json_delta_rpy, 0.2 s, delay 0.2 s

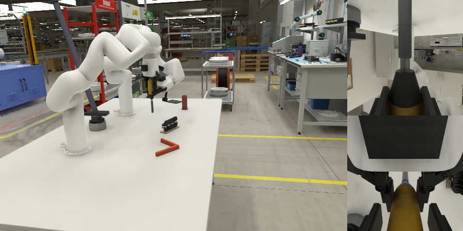R 310 120 249, 0 0 -100, 87 -50 0, 54. L 315 129 200, -48 -84 -26, 87 -50 0, 35. Camera 764 -1432 507, -20 94 -27, 98 19 -4

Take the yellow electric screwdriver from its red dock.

{"right": {"grip": 0.10}, "left": {"grip": 0.00}}
